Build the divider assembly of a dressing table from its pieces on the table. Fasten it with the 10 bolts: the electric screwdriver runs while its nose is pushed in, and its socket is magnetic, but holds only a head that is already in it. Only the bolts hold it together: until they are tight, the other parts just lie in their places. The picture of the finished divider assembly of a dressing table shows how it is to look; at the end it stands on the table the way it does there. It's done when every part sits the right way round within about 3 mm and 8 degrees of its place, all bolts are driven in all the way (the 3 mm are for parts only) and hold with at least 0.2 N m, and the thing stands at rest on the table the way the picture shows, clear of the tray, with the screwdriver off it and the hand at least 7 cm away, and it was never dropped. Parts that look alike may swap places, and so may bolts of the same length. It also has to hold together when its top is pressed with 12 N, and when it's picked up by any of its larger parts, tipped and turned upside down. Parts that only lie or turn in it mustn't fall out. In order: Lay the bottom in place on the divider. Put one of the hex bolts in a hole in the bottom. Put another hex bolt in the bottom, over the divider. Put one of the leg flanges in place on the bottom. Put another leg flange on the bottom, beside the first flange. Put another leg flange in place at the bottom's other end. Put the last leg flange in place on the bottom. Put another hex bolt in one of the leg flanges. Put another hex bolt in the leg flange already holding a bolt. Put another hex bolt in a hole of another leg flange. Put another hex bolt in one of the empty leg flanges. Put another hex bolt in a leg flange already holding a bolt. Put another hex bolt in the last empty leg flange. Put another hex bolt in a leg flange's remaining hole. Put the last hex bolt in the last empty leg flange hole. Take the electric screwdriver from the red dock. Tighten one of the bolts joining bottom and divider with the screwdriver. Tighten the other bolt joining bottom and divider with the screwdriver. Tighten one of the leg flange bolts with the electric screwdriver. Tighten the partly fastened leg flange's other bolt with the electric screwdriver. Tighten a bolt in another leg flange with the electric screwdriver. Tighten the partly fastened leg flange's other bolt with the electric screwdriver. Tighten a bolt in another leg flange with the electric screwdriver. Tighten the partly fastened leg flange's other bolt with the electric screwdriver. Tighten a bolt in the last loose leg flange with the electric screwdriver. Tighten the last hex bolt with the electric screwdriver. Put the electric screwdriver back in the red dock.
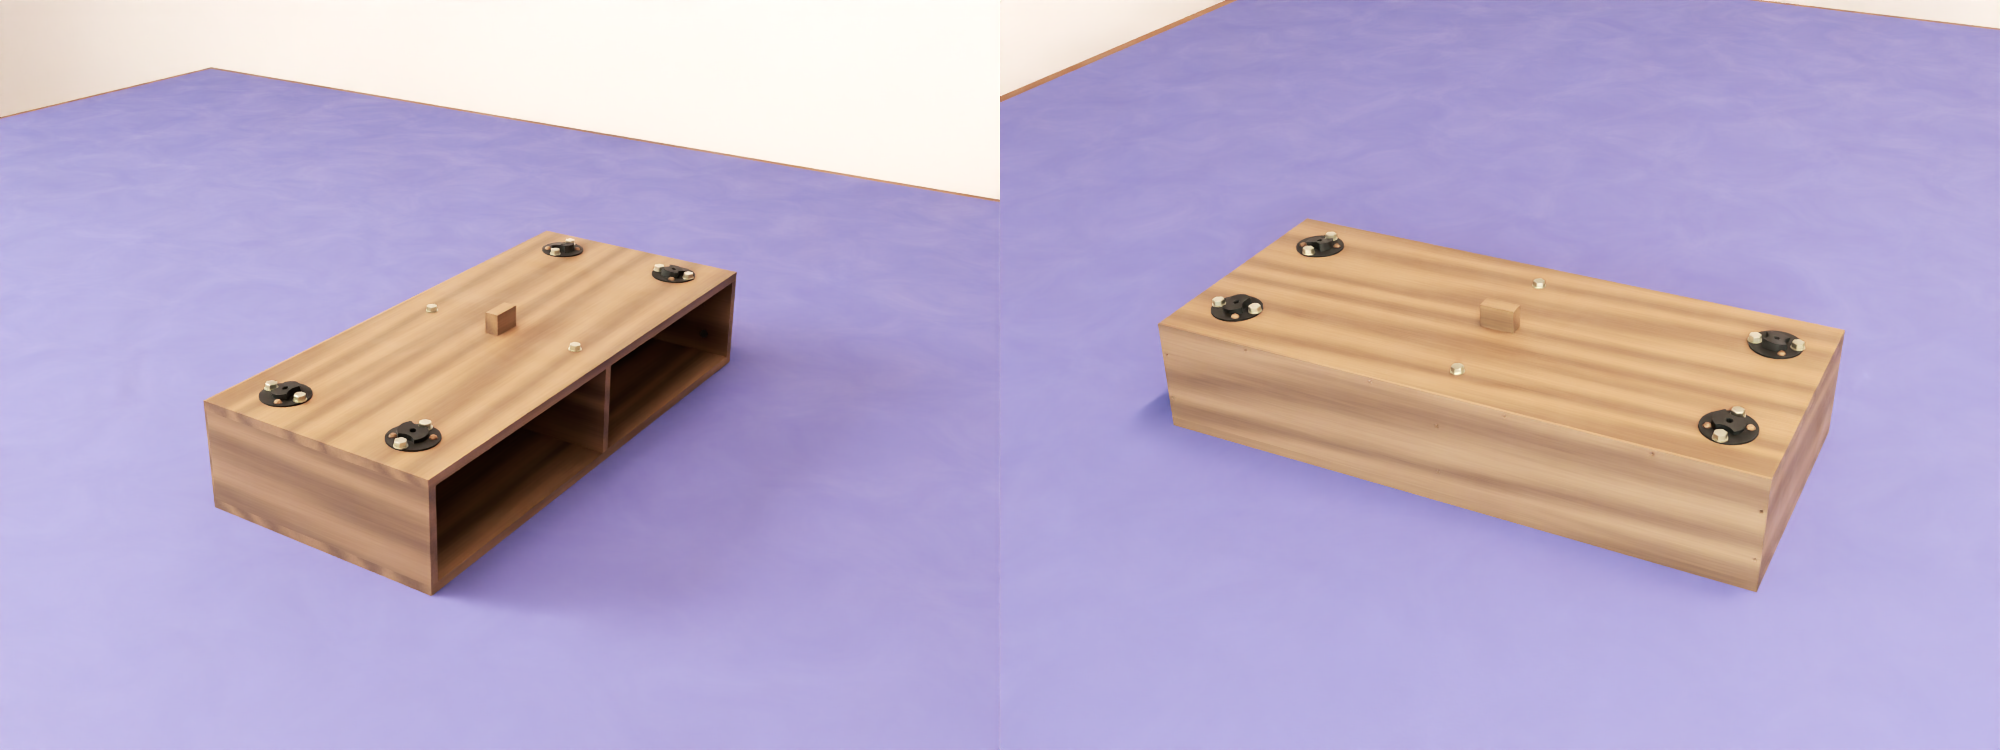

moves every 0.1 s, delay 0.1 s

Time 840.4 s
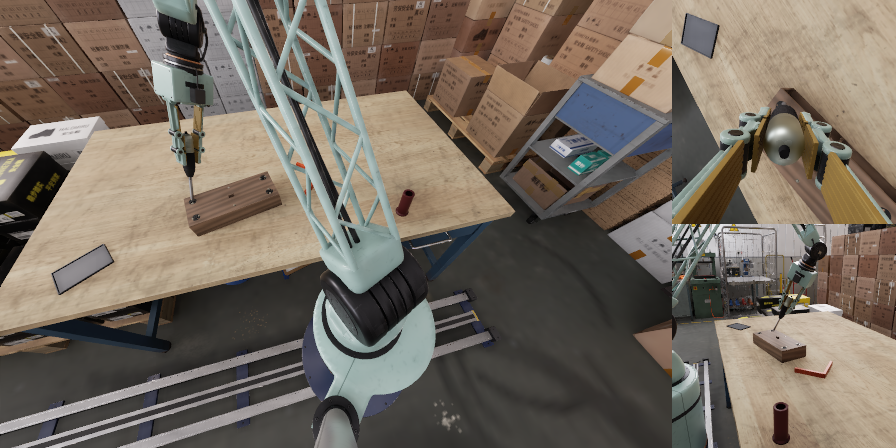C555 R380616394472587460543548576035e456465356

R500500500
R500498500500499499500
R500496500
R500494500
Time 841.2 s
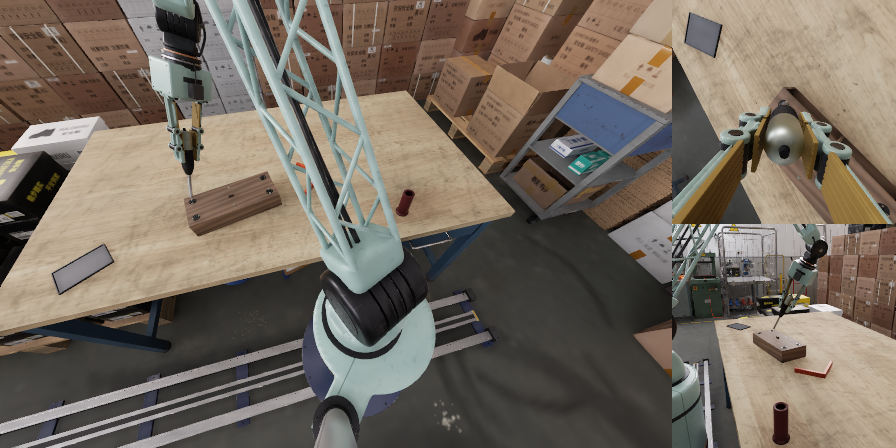C555 R380614394473587460542548577035e457465355

hold
hold
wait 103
R501494500
R503486499501501500500
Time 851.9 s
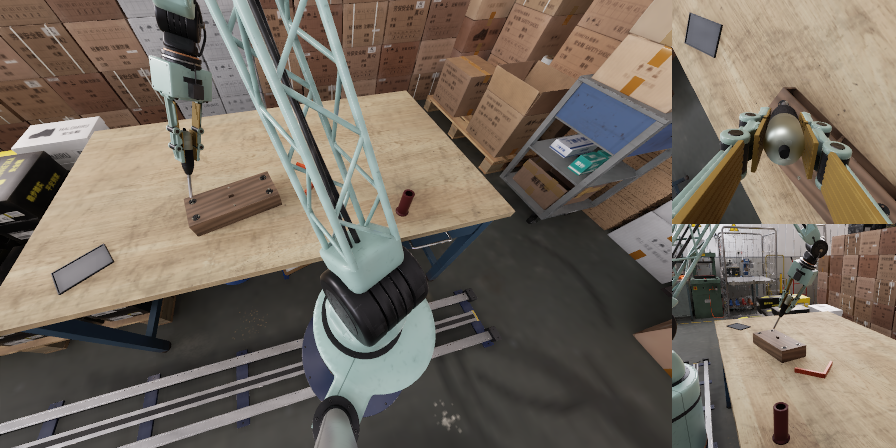C555 R380614394473587460542549576035e457465355

R514479498503502499500
R530478496504504497500
R544480495504505496500
R550484494503506495500
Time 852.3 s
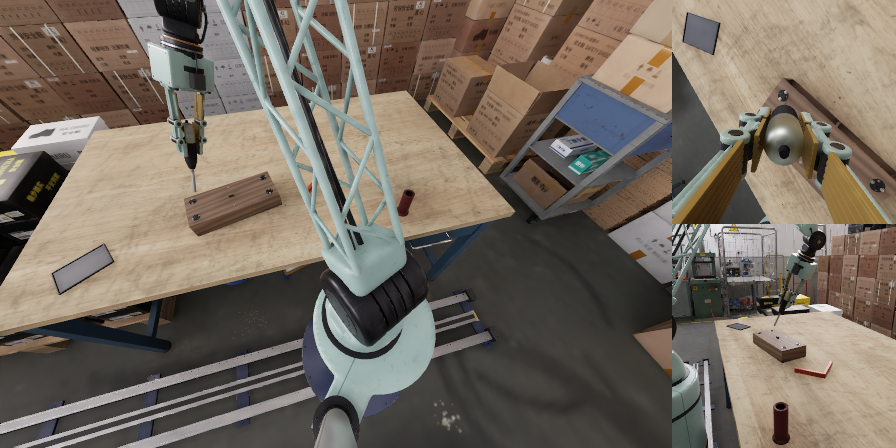C555 R389606393473590465547544576035e463459349

R552487497502507494500
R553489503502507493500
R550491513503507493500
R546493524505508494500
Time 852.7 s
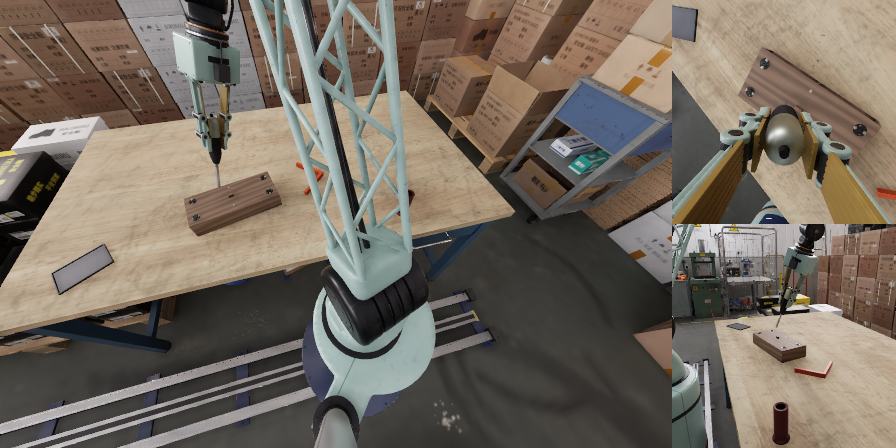C555 R411601393474592472558538572035e477450338

R545494528505509494500
R548494524504510495500
R550494518504510495500
R553495513503510495500
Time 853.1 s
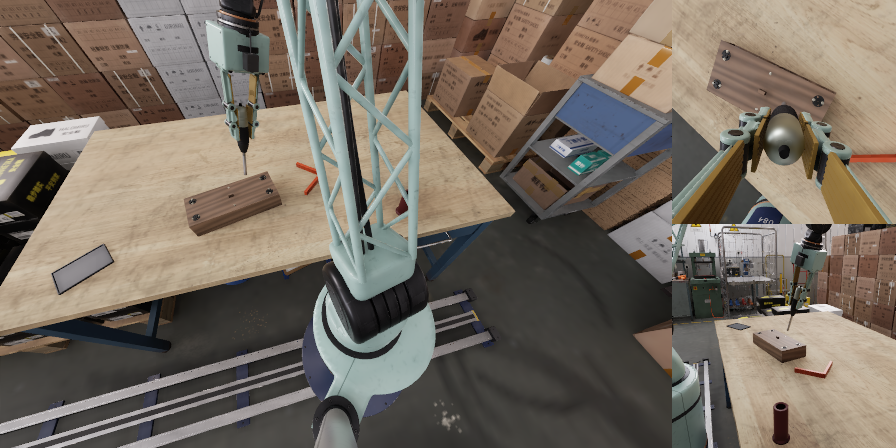C555 R430599403476595481569531565035e487447335

R554496509502510494500
R555497507502510494500
R555498505502510494500
R555498503502510495500
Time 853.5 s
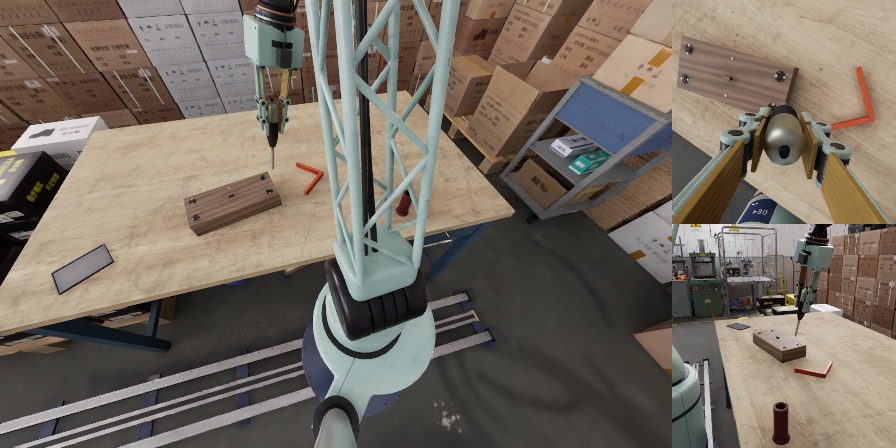C555 R450598406477596486578526556035e497443330

R555499502501510495500
R555499501501511494500
R555500500501511494500
R555499498501511494500
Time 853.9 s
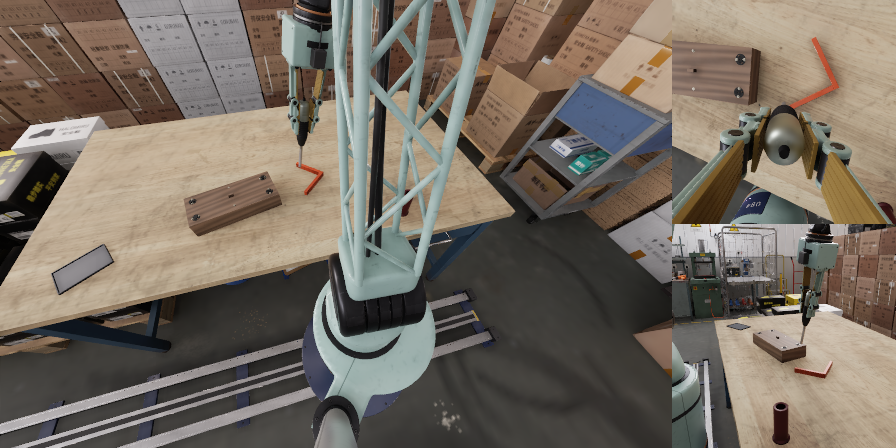C555 R473597407479598492587522544035e506441324

R554498495501511495500
R554498493500511495500
R554498490500512494500
R555498489500512494500
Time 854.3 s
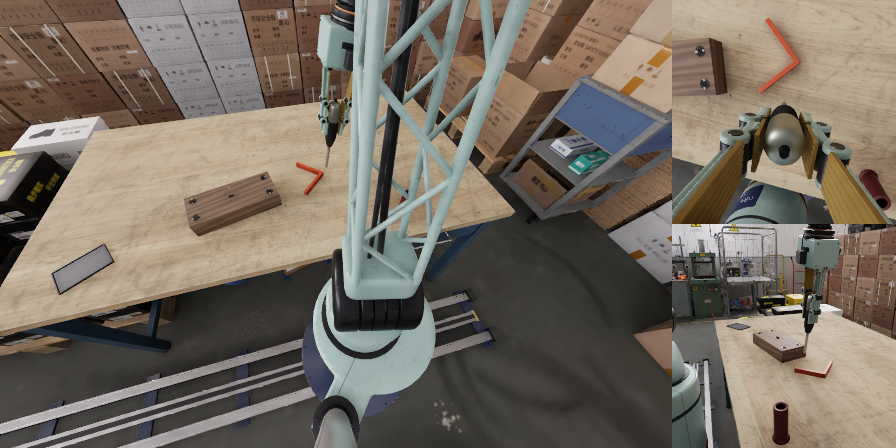C555 R499597404482598497595518527035e513439317

R554496486500512494500
R552497485500512494500
R550499483500512494500
R550501481500512494500
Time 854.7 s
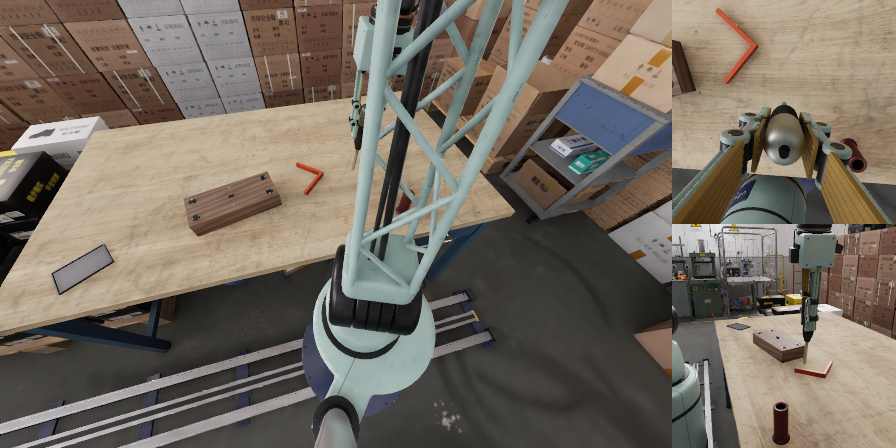C555 R521596398487599501599513510035e518437309

R550501478500512494500
R550500475499512494500
R548498473499512494500
R545499471499512494500
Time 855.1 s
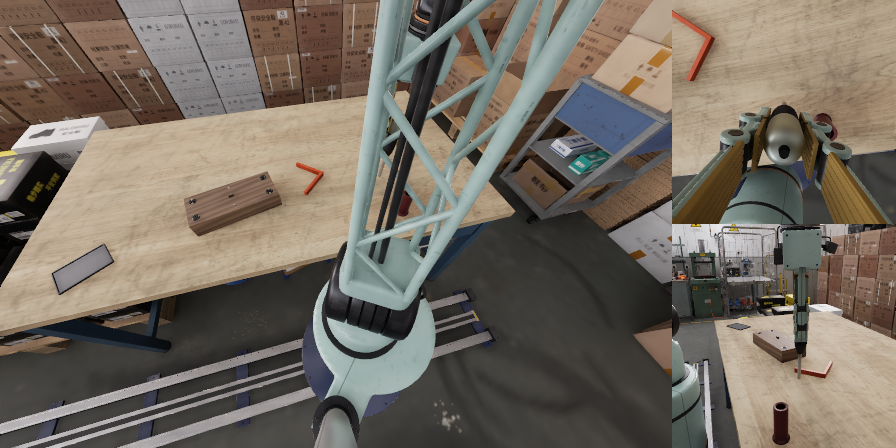C555 R539597390490599504599510494035e520436302

R539499472498511493500
R531499475498510494500
R522500481498507494500
R515500486499504495500
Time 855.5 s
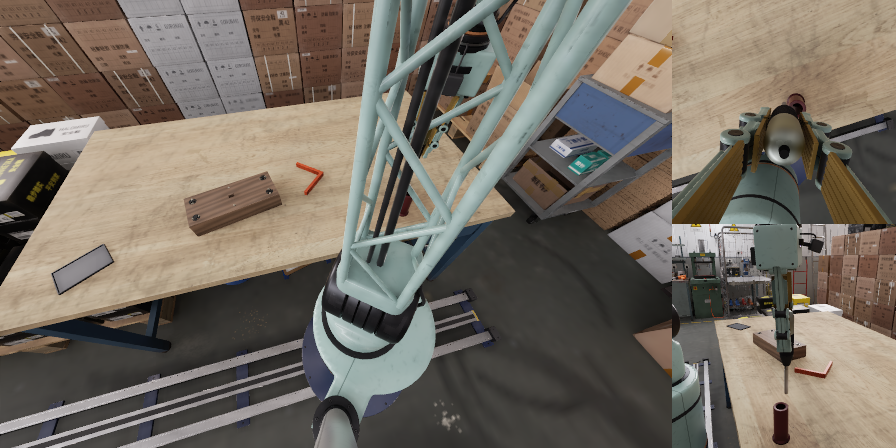C555 R556597377497600505597504477035e520435294

R508500492499502496500
hold
hold
hold
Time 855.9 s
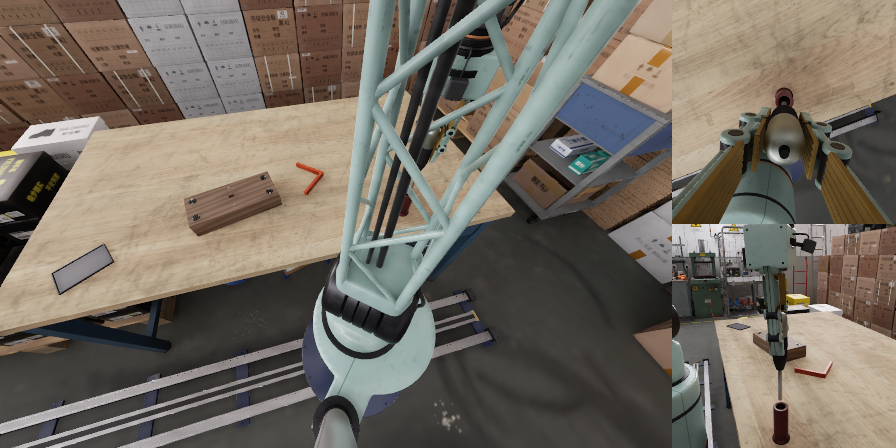C555 R559597374501600505597500474035e519435291

hold
hold
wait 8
R500500500
R500507500
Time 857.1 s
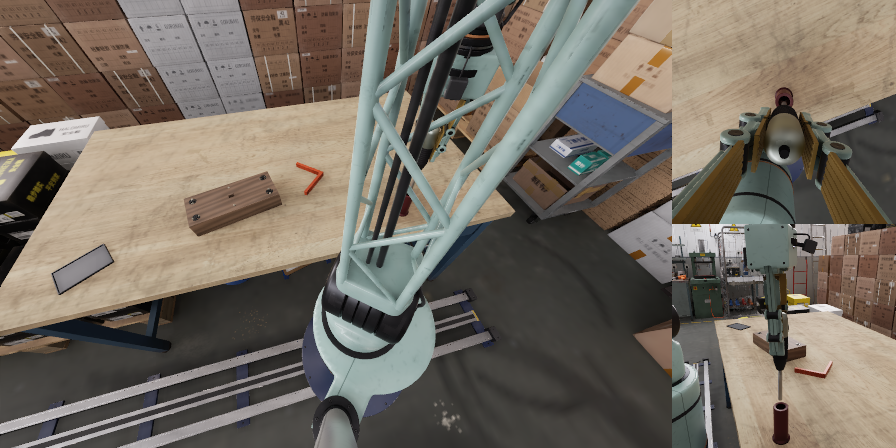C555 R559597374501600505597500474035e520435292

R501515500
R501523500
R501527500
R500529500
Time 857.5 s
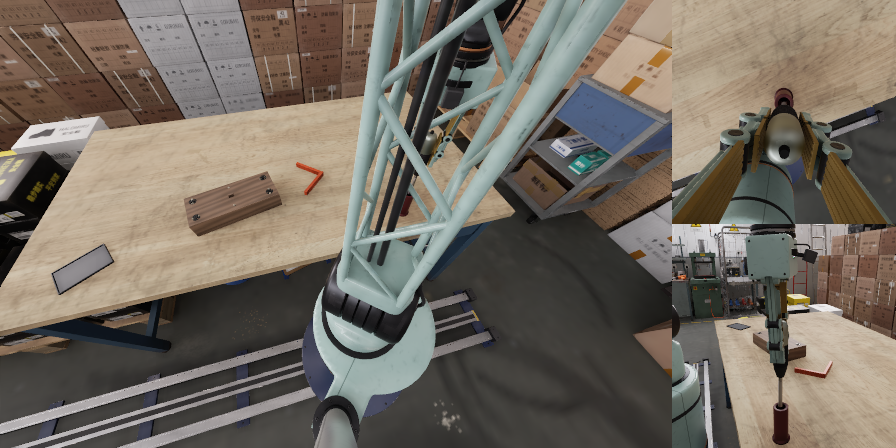C555 R560603375501600504597500474035e522436297

R500528500
R500522499
R500516499
R500512499
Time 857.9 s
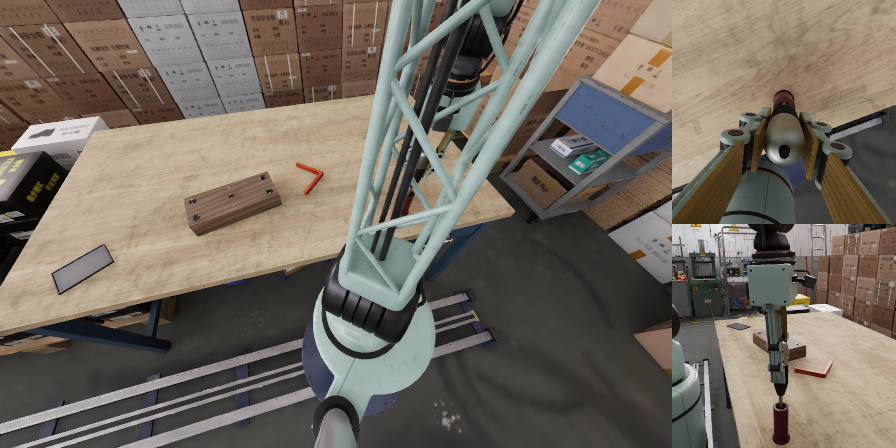C555 R560615375501600504597500474035e527437307

R500512500
R500511499
R500511499
R500510499
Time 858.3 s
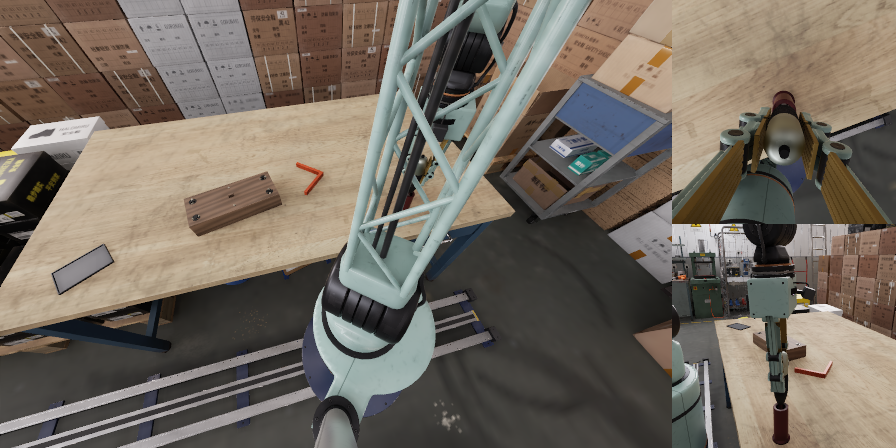C555 R560621374501600504597500474035e530439312

R500509500
hold
R500500500
hold
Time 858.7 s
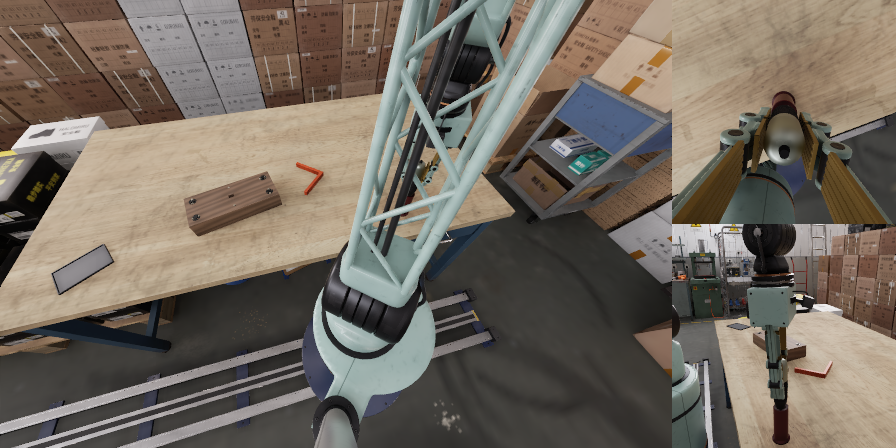C555 R560625374501600505597500474035e532440316

hold
hold
hold
hold
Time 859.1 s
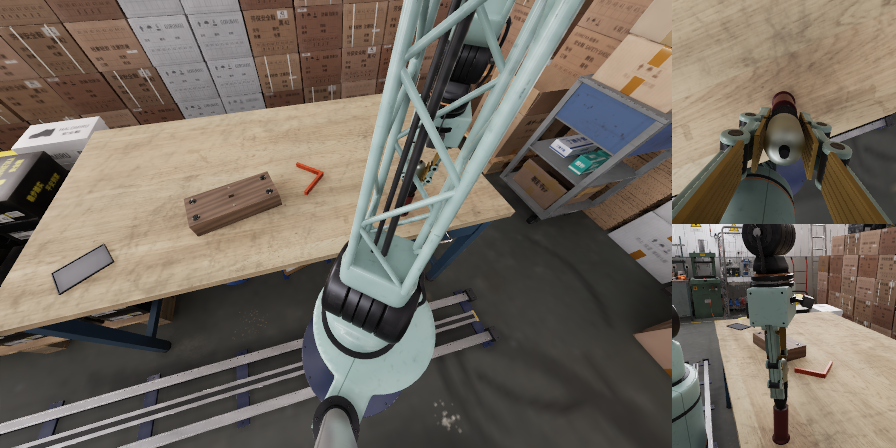C555 R560625374501600505597500474035e532440316

R500500500
hold
R500500500
R500500500
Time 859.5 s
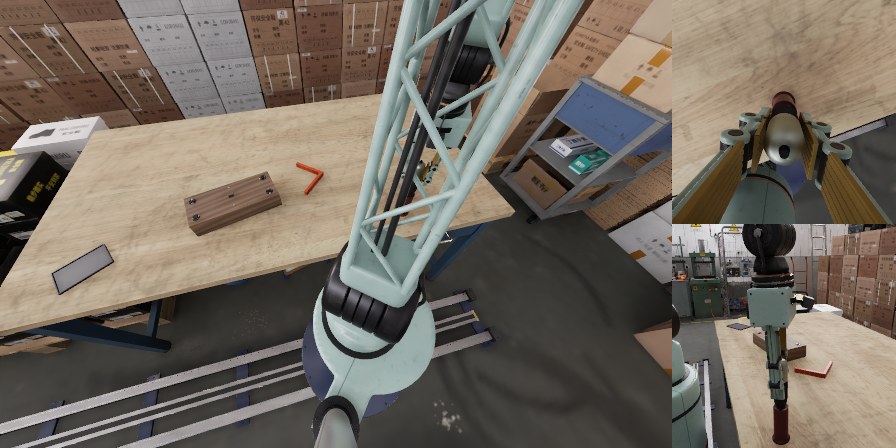C555 R560625374501600505597500474035e532440317

hold
R500500500
R499500499
R499501500
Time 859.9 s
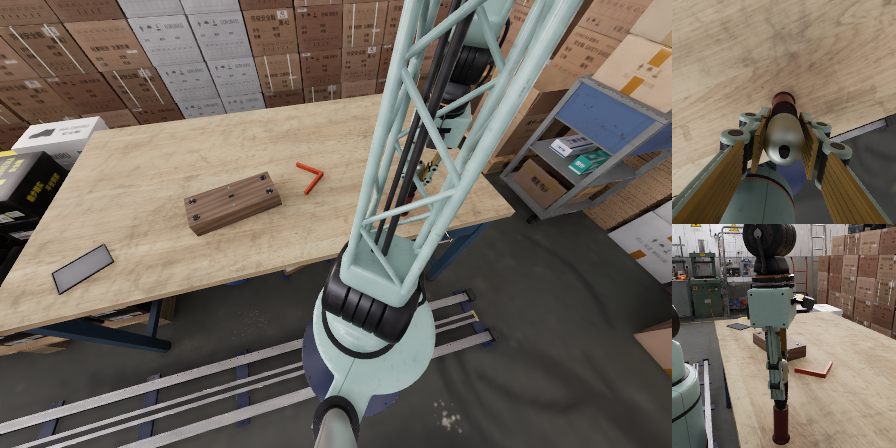C555 R560626374501600505597500474035e532440317

hold
hold
R500500499
hold
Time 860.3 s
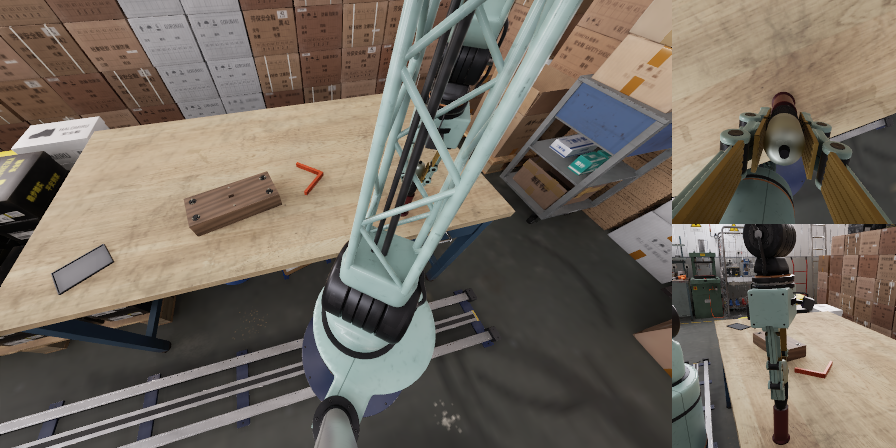C555 R560626375502600505597500474035e532440317

hold
hold
hold
R500501500499500500527
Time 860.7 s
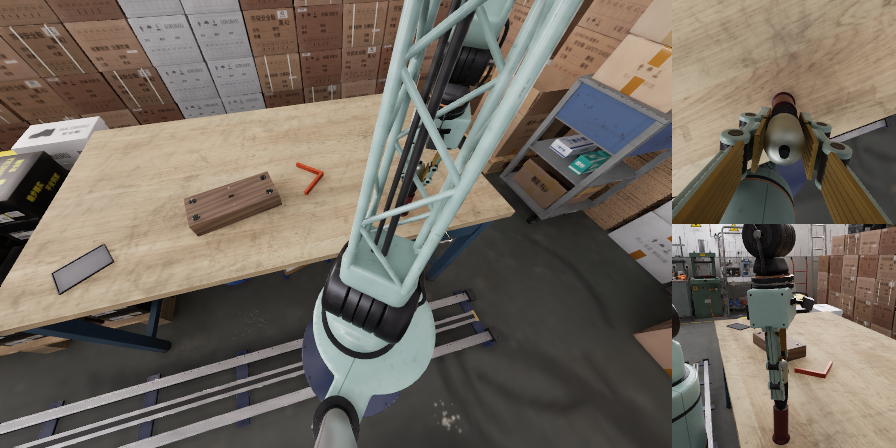C555 R560626374501600505597500474035e532440317

hold
hold
hold
hold
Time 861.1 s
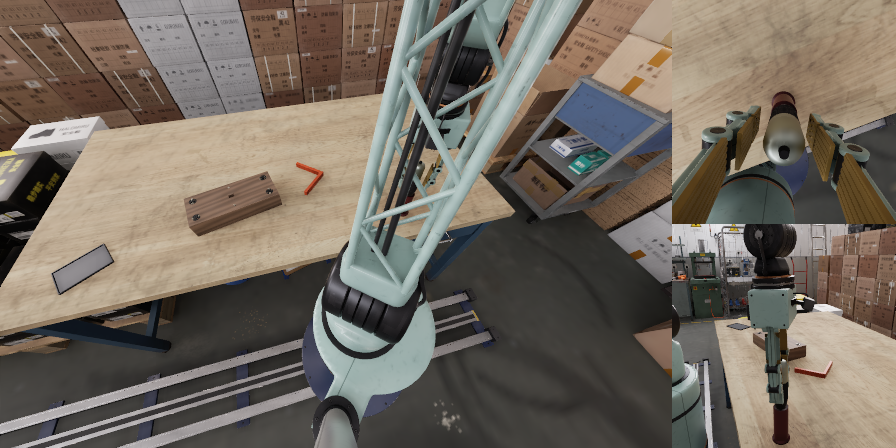C555 R560626374501600504597500474063e532440318

hold
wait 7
R500497499
R500488499
R500476499
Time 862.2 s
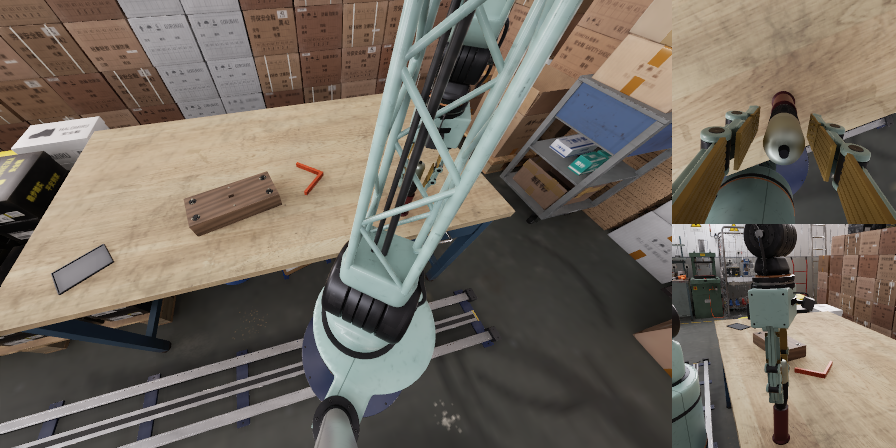C555 R560625374501600504597500474062e532440317

R499464500
R499457499
R500454500
R501455501
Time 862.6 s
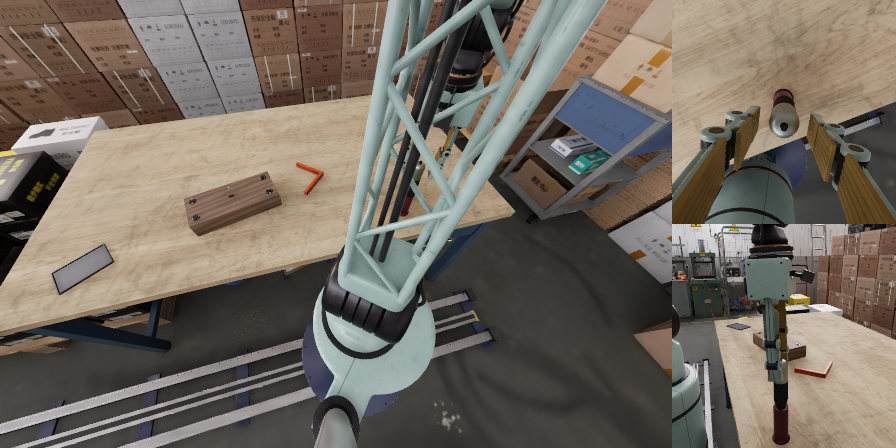C555 R560609374502600505597499474062e525437303

R500456501
R500461500
R499471501
R499482502
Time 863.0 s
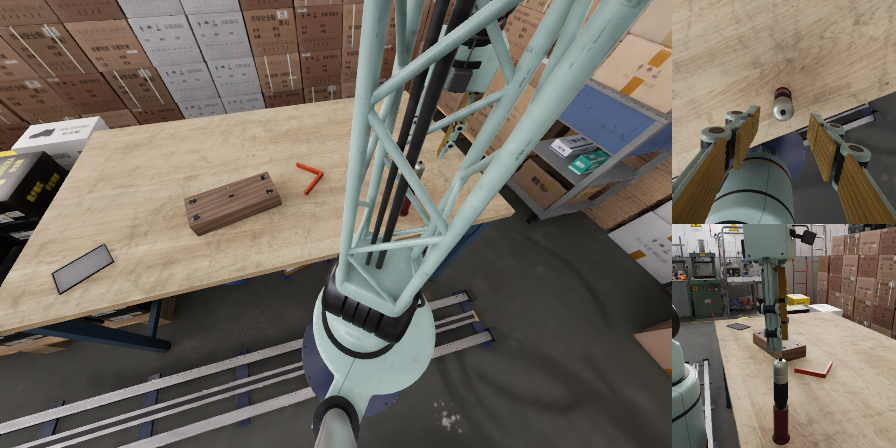C555 R560591374502600505597499474062e518435288

R500492501
hold
hold
hold
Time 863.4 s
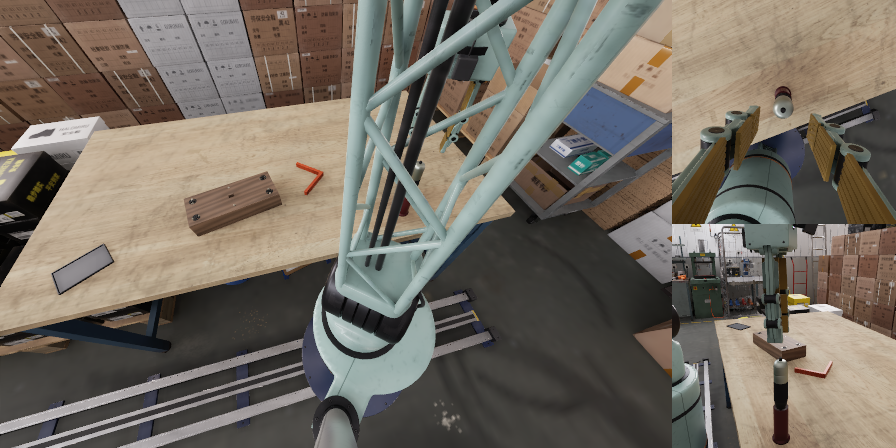C555 R560588374502600504597500474062e517435286

hold
hold
hold
hold
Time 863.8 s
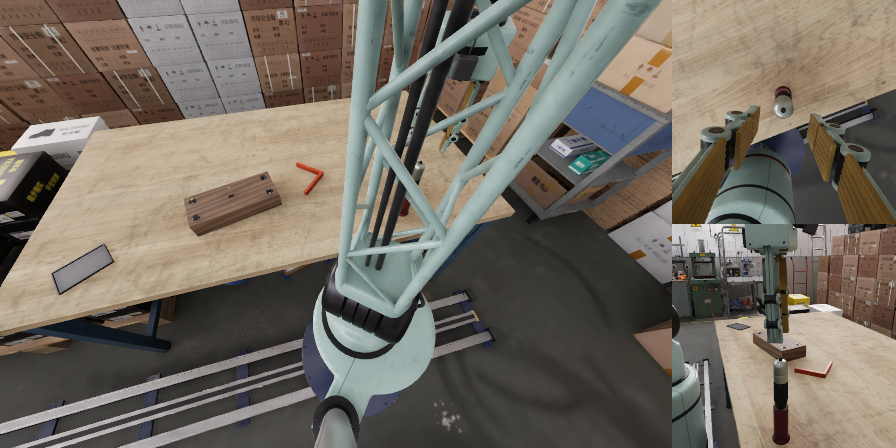C555 R560588374502600504597500474062e517435286

hold
hold
hold
hold
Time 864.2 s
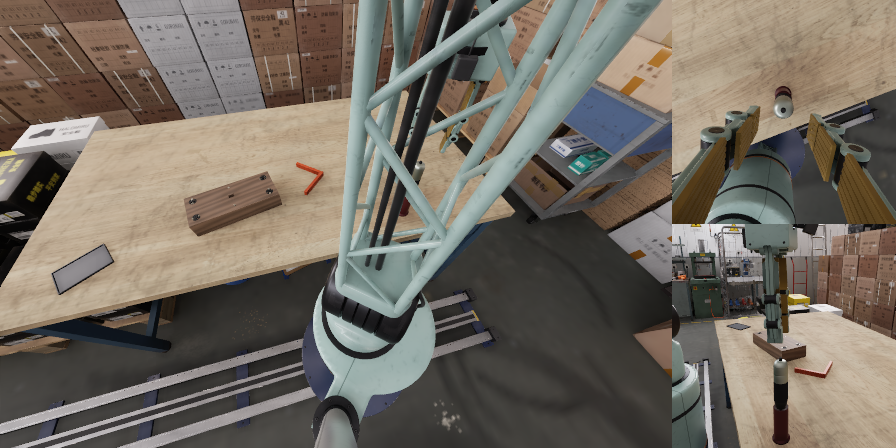C555 R560588374502600504597500474062e517435286

done
